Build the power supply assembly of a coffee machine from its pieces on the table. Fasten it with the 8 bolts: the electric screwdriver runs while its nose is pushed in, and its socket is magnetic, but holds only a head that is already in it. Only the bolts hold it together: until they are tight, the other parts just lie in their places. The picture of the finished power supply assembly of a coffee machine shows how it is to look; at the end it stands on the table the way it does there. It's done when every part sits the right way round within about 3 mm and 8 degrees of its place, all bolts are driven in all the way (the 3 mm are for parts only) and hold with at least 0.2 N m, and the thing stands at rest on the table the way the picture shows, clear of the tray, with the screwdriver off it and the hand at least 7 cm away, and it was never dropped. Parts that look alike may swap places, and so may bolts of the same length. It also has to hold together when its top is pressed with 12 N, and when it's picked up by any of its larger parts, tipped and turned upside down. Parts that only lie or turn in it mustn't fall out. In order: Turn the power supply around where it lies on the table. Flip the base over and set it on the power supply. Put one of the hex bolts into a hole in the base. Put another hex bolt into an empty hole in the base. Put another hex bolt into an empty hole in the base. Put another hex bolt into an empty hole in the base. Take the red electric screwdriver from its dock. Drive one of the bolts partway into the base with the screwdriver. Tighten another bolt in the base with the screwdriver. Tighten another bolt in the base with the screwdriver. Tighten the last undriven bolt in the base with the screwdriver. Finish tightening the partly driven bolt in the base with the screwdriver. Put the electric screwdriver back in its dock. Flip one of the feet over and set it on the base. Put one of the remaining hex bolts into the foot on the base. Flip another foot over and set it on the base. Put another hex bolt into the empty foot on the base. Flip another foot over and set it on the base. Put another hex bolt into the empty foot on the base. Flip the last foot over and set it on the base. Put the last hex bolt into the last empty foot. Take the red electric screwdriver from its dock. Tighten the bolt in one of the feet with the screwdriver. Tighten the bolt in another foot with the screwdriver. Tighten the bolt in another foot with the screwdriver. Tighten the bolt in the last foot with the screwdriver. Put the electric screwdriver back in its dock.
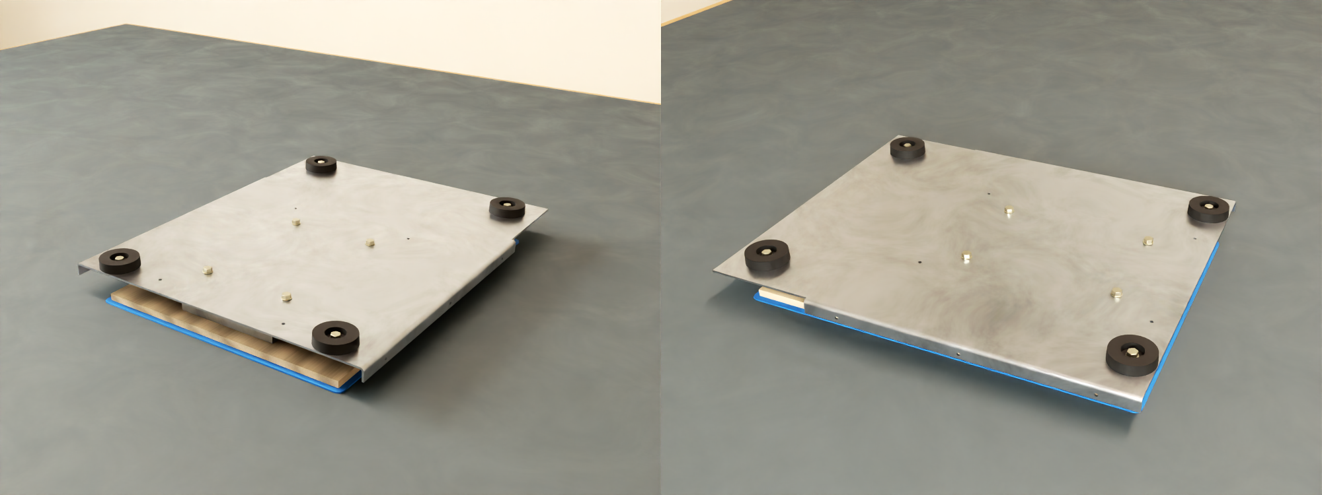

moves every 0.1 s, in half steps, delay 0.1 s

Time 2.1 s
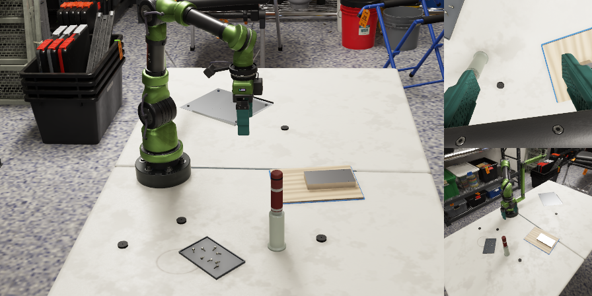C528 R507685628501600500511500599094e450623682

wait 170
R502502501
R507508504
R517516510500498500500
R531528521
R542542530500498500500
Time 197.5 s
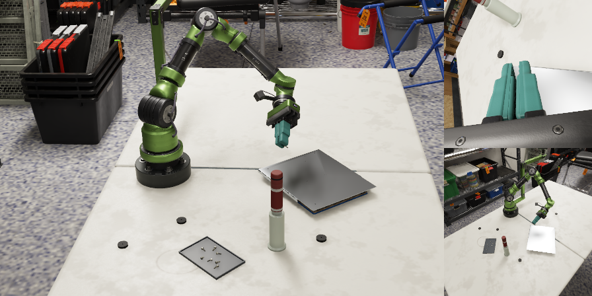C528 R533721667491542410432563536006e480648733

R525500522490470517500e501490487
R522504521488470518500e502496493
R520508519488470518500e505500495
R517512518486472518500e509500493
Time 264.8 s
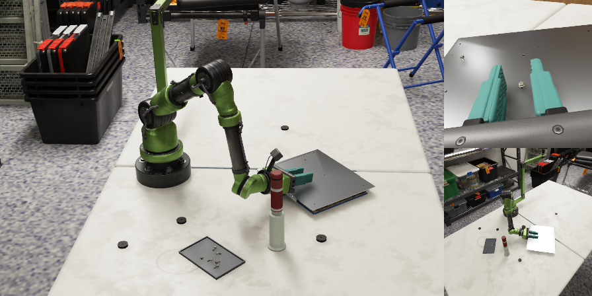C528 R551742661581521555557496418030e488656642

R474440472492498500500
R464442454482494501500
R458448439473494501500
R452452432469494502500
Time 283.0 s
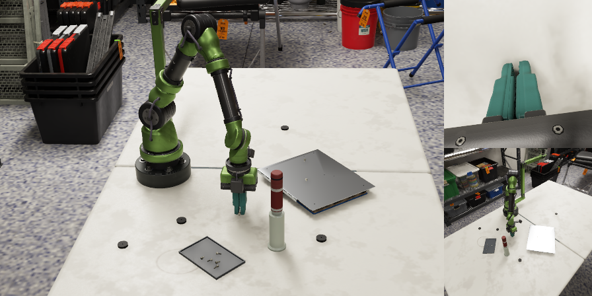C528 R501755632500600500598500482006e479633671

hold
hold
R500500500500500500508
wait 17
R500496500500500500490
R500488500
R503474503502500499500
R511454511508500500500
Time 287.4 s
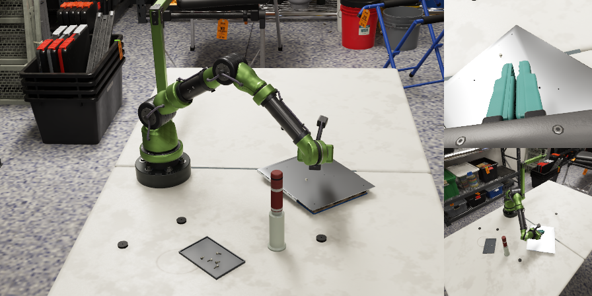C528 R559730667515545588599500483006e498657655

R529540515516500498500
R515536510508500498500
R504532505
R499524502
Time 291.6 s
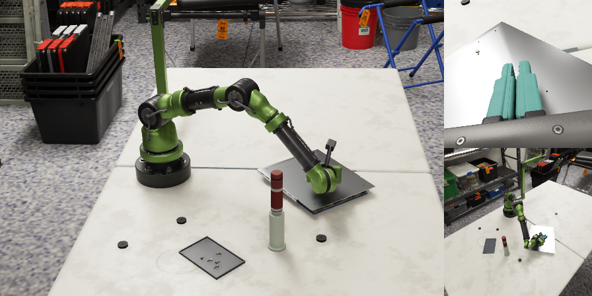C528 R565743671515535592599500484006e506673650

hold
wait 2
R502504501
R500504500
hold
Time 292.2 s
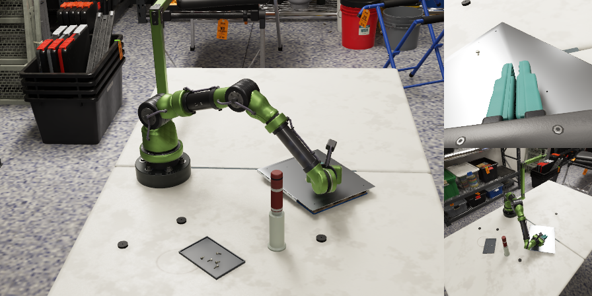C528 R565743671515535593599500484006e506674650

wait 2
R499498498
hold
R501498498
hold
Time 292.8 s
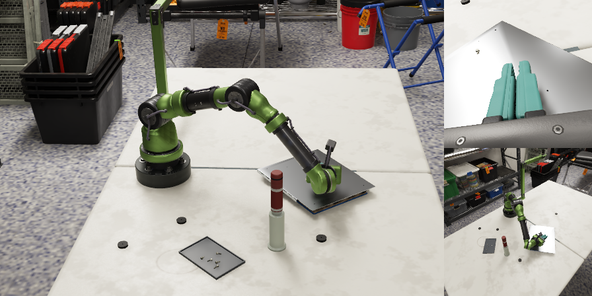C528 R565744671515535592599500484006e506674650

R504500499
hold
hold
R502502499
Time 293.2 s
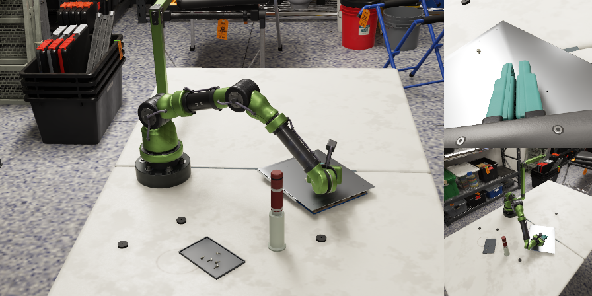C528 R565744671515535592599501484006e506674650

R501502498
hold
hold
hold
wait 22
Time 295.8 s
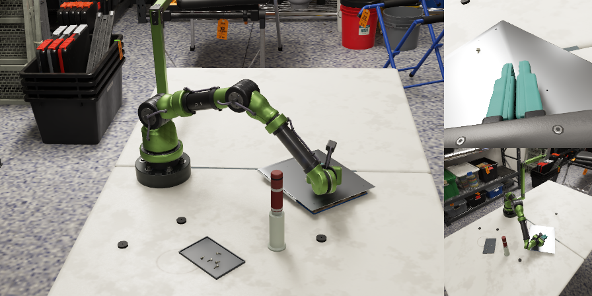C528 R565744671515535592599500484006e506674650

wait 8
R502500499500502500524
hold
hold
hold
hold
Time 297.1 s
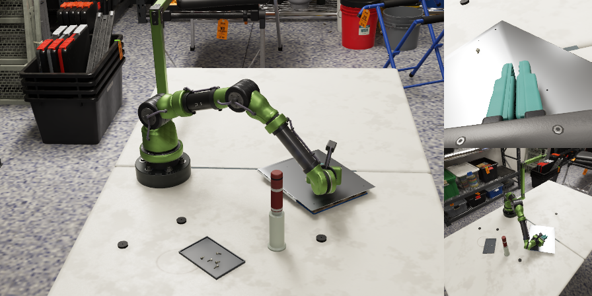C528 R565744671515535592599501483006e506674650

hold
hold
hold
hold
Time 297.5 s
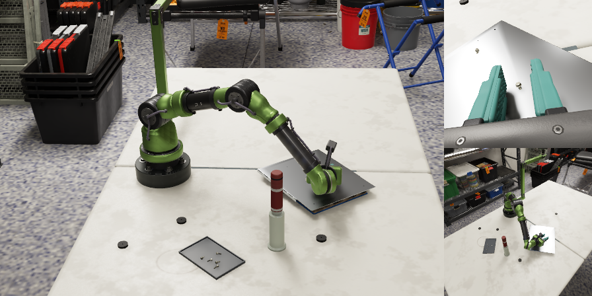C528 R565744670516535592599500483030e506674650

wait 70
R499498498
R499490498
R497476497
R495462491
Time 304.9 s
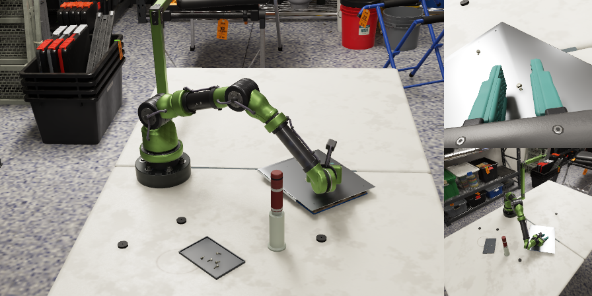C528 R565742670516535592599500483030e506673650

R492454486498498501500
R478462487494490500500
R462474490490484501500
R443486491485478500500
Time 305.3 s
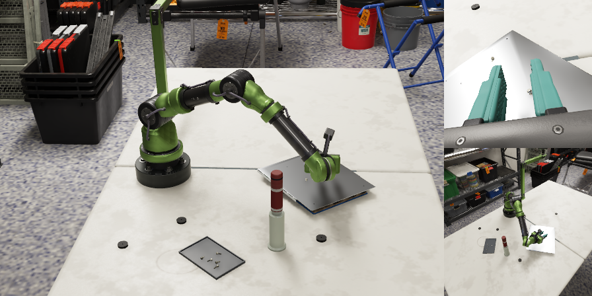C528 R561734668511539592599500488030e503667651

R428494489482472501500
R425496490479472500500
R426496489481472499500
R433498477481472499500
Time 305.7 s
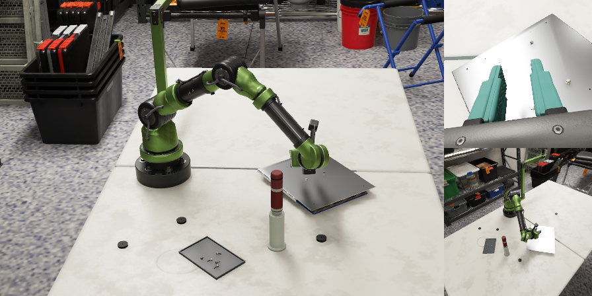C528 R546732666494551586600499507030e498658652

R444502464481472497500
R447506452480472495500
R446506447482470495500
R445504445481470493500
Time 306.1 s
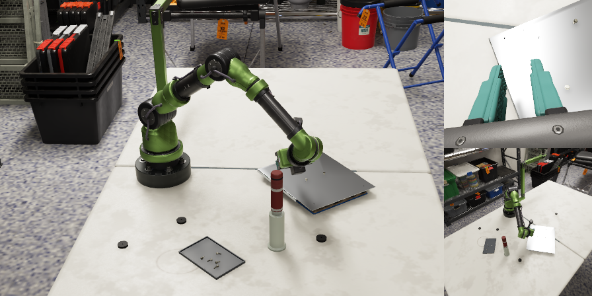C528 R533733657479564574596499528030e494653653

R445504445479470493500
R445506445481470493500
R447506442483470490500
R447506444482470488500
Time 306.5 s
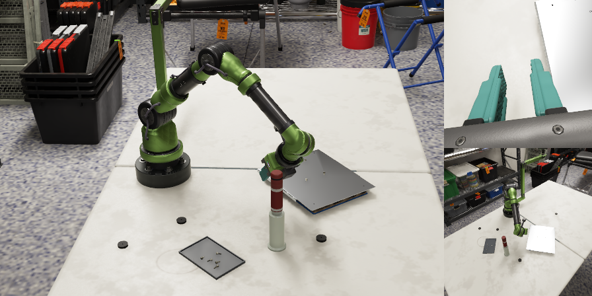C528 R521734645468575558587499549030e490649653

R448506446482472488500
R450504446482472488500
R450502446484470486500
R451502443486470485500
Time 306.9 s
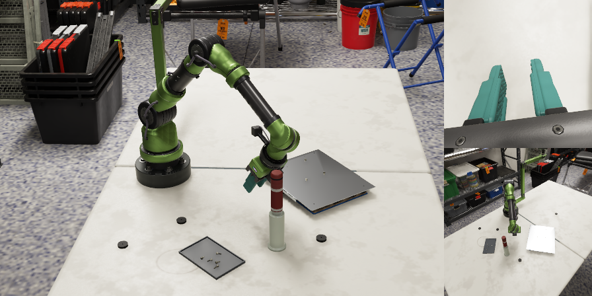C528 R509735633465585539574499567030e484643655

R452504441486470485500
R456508438487472483500
R461512434487472483500
R469516432489470482500
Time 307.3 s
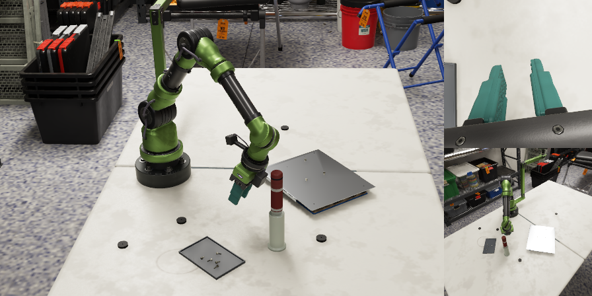C528 R497737617470593520555499584030e475638655

R472518431491470482500
R475518432491472482500
R475518434491472482500
R474518437493470481500
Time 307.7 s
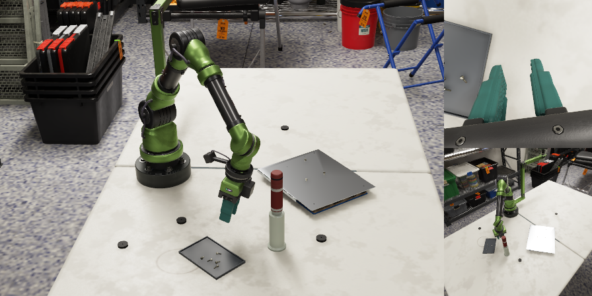C528 R492740604479597509537499593030e471638652

R473520439494470479500
R473518439494472479500e483508478
R472516443497474480500e493510481
R479520456498478486500
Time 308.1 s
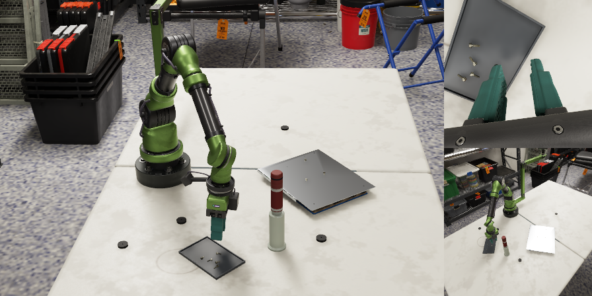C528 R486744590494600502515499599030e466639647

R487526468497484490500e500516479
R496524485498490494500
R498520494e510510493
R499512498
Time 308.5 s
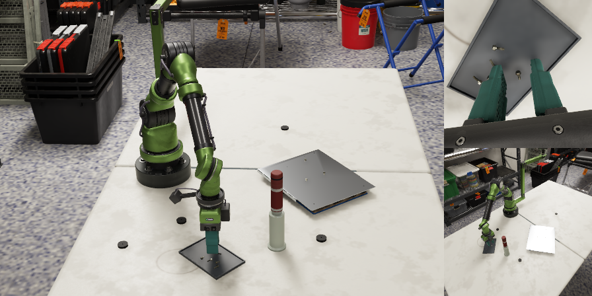C528 R483749585500600500505500600030e466642642

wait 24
R500500500500500500484
hold
hold
hold
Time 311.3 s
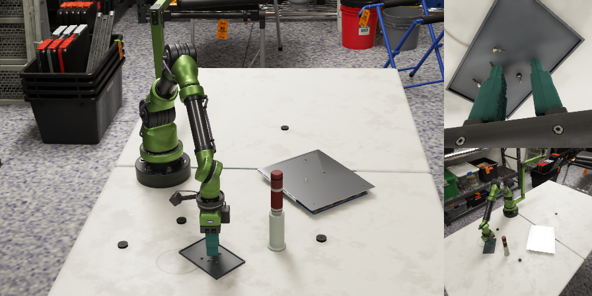C528 R483750584500600500505500600030e467643642

hold
hold
R500502500
R498510501
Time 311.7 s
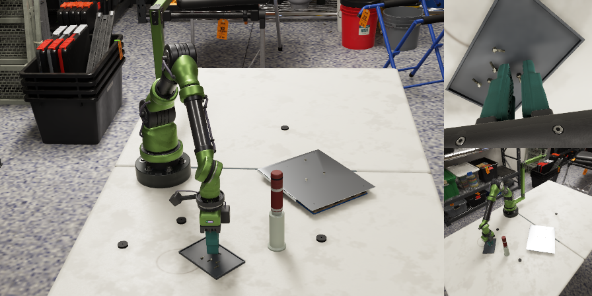C528 R483751584500600500505500600014e467643642

R498514501e512506497
R499514498
R499510498
R498506499
